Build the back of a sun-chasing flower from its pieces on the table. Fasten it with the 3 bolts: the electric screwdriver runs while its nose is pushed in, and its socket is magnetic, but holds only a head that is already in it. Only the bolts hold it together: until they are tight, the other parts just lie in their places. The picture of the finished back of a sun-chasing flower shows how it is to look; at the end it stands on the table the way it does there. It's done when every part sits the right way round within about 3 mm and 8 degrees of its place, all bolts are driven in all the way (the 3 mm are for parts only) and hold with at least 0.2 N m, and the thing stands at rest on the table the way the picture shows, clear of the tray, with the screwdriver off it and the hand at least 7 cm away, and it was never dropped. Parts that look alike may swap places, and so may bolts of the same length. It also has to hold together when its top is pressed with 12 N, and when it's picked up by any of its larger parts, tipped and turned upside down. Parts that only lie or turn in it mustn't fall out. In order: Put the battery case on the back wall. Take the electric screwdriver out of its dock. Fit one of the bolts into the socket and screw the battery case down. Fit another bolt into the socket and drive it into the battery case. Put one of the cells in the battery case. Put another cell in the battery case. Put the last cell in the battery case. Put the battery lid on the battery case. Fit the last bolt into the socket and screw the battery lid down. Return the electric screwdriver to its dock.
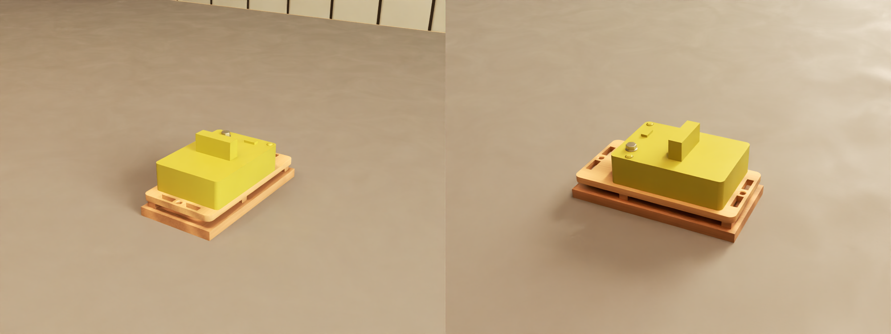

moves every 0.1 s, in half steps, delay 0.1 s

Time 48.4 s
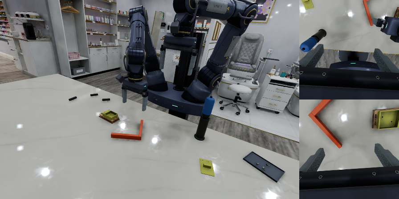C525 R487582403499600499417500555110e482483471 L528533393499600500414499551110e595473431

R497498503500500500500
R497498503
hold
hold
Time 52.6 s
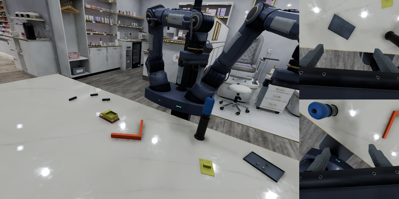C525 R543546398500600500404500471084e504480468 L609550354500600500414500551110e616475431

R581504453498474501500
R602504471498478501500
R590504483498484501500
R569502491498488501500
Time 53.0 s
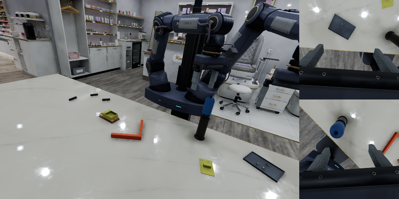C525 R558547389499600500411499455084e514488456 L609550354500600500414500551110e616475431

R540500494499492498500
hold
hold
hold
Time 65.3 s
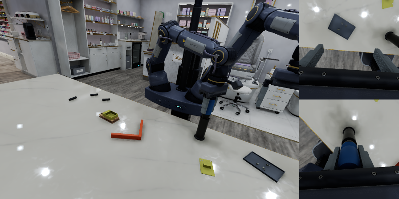C525 R565572385499600500413499451037e521497448 L609550354500600500413500549110e616475431

R499418503 L504528499500450500500
R501402502 L503534501498440501460
R501388504 L503538501498436501460
R496390506 L503536501500434500460
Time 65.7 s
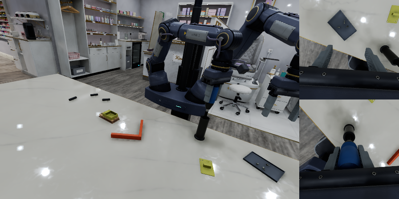C525 R566556385500600500413500451037e521495450 L610556353500600500401500514070e615475429

R483398506498504501500 L504536499500436500460
R465412508498510501500 L504536499499434498460
R435448514500520500500 L503536501500434500474
R407486520500528500500 L503536501500436500500
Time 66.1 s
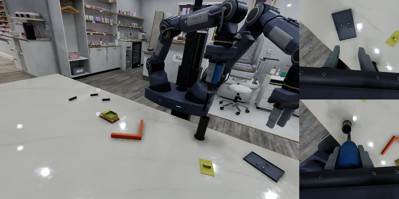C525 R561536386500600499411499455037e523492453 L610564353500600500405500469033e614476426

R391506521500530500500e415464536 L502538499500436500500
R390510524500530500500 L502538499500436500500
R392510523500532500500 L504536501498434501500
R392508523500532500500 L504536501497434499500
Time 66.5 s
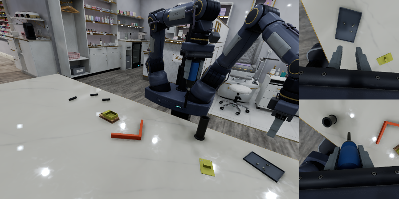C525 R539538390500600499403500475037e507485460 L611572352500600500429500429028e611477423

R393508523500530500500 L504536501499434498500
R396508524500530500500 L502536499500434500500
R395508522500532500500 L504536499500434500500
R395506522500532500500 L502536499498436501500
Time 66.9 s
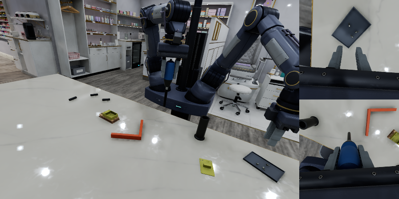C525 R517541394500600499400500497037e496480469 L612580352500600500469500405028e608479419

R392508523501530502500 L503536501498436501500
R392510525501530502500 L503536501500434500500
R394510524500530500500 L504538501500434500500
R392510525500532500500 L504542499500436500500
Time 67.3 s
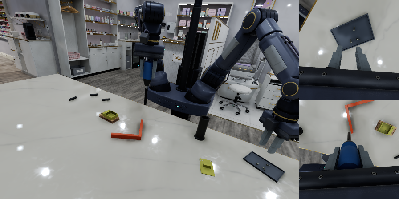C525 R496543399499600500402499519037e488479476 L613588351499600500515500401028e605481414

R390510524500532500500 L504550501499446498500
R396508524500530500500 L504550501499462498500
R398508523500530500500 L503548501498480501500
R400508522500530500500 L501540504498492501500
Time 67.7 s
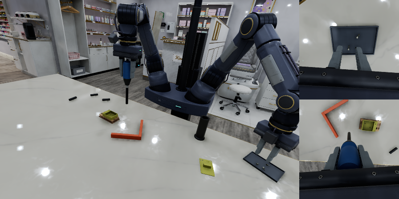C525 R474546403500600500408500540037e481479481 L613599351500600500548500412028e600486408

R412506520500526500500 L499522504
R431504516500520500500 L499506503
R463502509501512502500
R487498505
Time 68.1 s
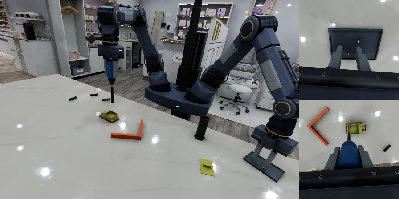C525 R457547406500600500417500555037e477480482 L613603351500600500549500413028e600488405

hold
hold
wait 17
L499500503500500500481
L499502503
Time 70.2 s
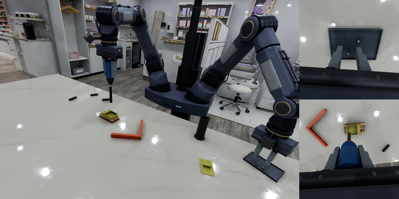C525 R457547406499600500417499556037e477480482 L613603351500600500549500413028e600488405

L498506501
L498508501
L498508501
L501508502
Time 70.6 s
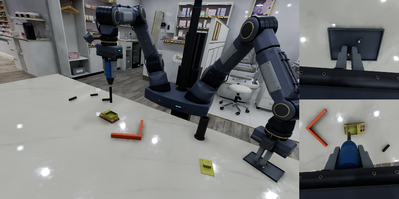C525 R457547406499600500417499556037e477480482 L613604351500600500549500413009e600489404

L501510502
L501510502
L499510503
L501498502
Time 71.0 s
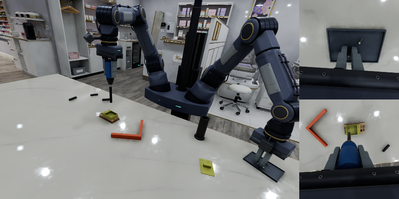C525 R457547406499600500417499556037e477480482 L613606351500600500549500413009e599490403

hold
hold
hold
hold
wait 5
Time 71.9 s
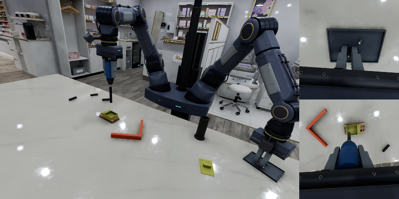C525 R457547406499600500417499556037e477480482 L613606351500600500549500413009e599490403

L501498502500500500497
hold
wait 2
L499498503500500500497
hold
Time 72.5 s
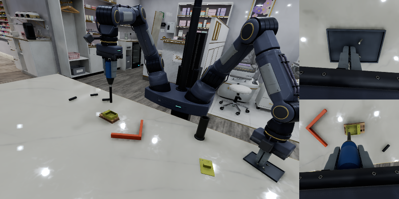C525 R457547406499600500417499556037e477480482 L613606351500600500549500413003e600490403

hold
L501498502500500500504
hold
hold
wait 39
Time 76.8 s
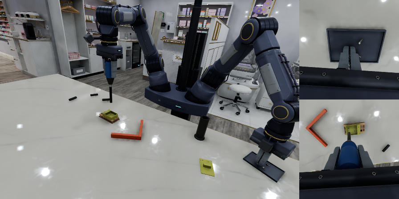C525 R457547406499600500417499556037e477480482 L613606351500600500549500413002e599490403

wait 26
L499484503
L497466503
L482442504501504504500
L459428504505508507500
L428440506507516513500
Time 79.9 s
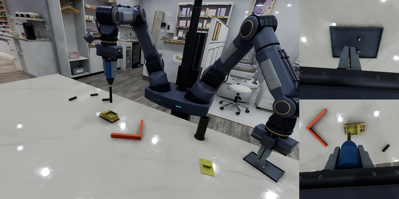C525 R457547406499600500417499556037e477480482 L612600351499600500548501412002e600487406

L402466511510520516500
L388486512511524519500
L383494511510524522500
L386498513508524523500
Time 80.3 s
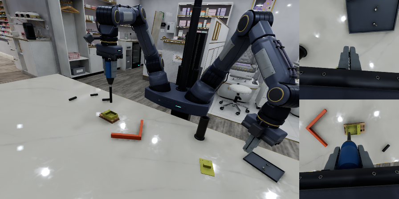C525 R457547406499600500417499556037e477480482 L594592353489599507535511407002e598484410

L382498514508524523500
L385498517508524523500
L388498520506522523500
L388498526507522525500
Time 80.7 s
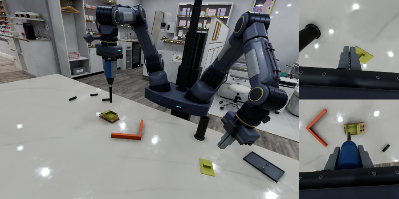C525 R457547406499600500417499556037e477480482 L570592355476596516517520404002e594487407

L388498531505522526500
L389498535505522526500
L391500540502522525500
L393500546503520527500
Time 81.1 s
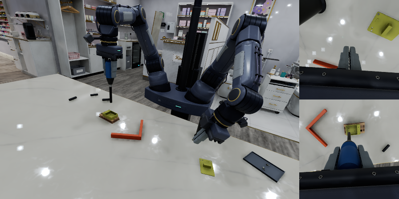C525 R457547406499600500417499556037e477480482 L547592361464590525497525403002e590489404

L396500549503520527500
L399498550501520527500
L400498552499520528500
L398498555499518528500
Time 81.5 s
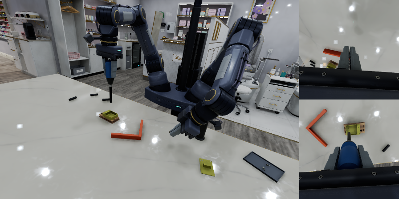C525 R457547406499600500417499556037e477480482 L525592370452582532478525406002e586493401

L398498553499518528500
R501498504496500495500 L398498553499518528500
R499502504491500486500 L399498550499516528500
R496506508483500476500 L398498553498516530500
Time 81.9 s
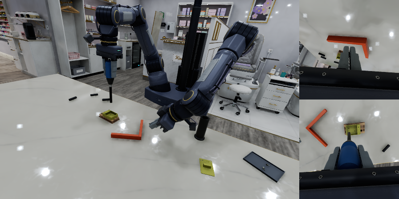C525 R457548407500600500417500556037e476480482 L504592381442572539462519410002e581497398

R495510510478500467500 L398500553498514530500
R496512512474500462500 L405502550497514529500
R497516510474500462500 L413506548497512527500
R503522503479500469500 L432508541495510523500
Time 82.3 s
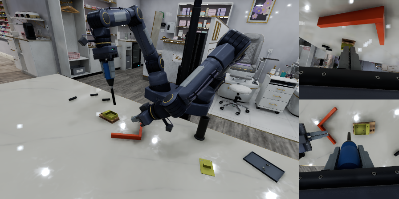C525 R456550408521597486420525554037e471481489 L483592391434560545449509414002e574505394

R510530499486500479500 L452512532498506518500
R513530495492500490500 L476508517500502511500
R513526495
R509516497 L501498502
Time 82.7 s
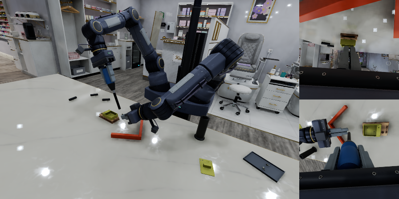C525 R457556408536590476425544550037e466482492 L472594398429552548444501417002e570513391

L503498501
R503498501
L503498501
hold
hold
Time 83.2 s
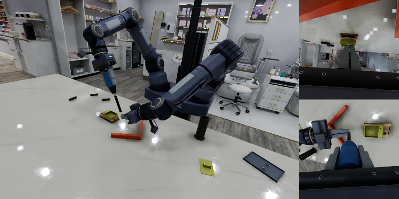C525 R458559407536590475425544550037e466483491 L472594398429552548445500417002e570513391

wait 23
R503498501
R506500500
R508504499
R506504500
R504504501
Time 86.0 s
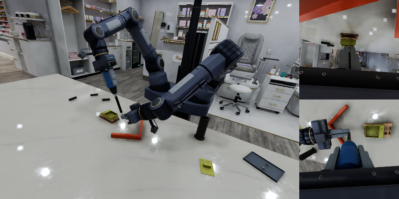C525 R459560407536590475425544550037e466483491 L472594398429552548445500417002e570513391

R504504501
R504504501
R504502499
R502502499
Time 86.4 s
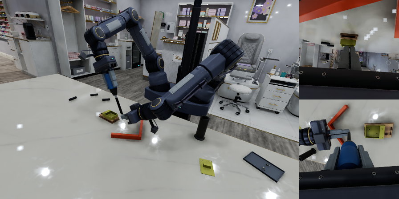C525 R459561407536590475425544550037e466483491 L472594398429552548445500417002e570513391

R504504499
R504504501
R506506500
R506506500
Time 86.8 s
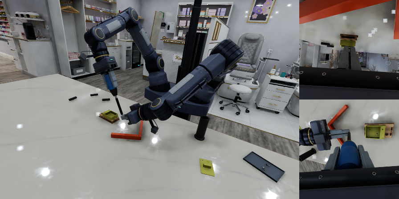C525 R459562406536590475425544550037e466483490 L472595398429552547445500417002e570513391

R506508500
R506508500
R506508498
R506508498
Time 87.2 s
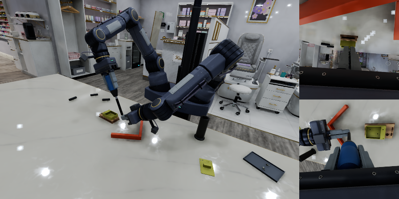C525 R460563406536590475425544550037e466483490 L473595398429552547445501417002e570513391

R508508497
R508508499
R508508497
R508508497
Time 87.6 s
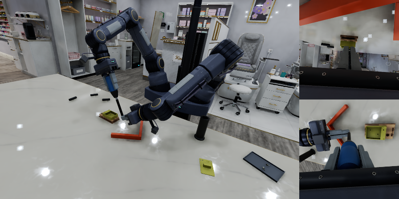C525 R460564406536590475425544550037e466484489 L473595397429553547445500417002e570513391

R508508497 L498490505501500504504
R501496504 L501496502500500500500
hold
hold
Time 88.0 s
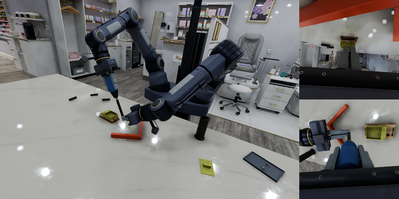C525 R460563406536590475425544550037e465484489 L473596397430553547445501417002e570513391

hold
L501494502
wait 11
R503498501
R503496501
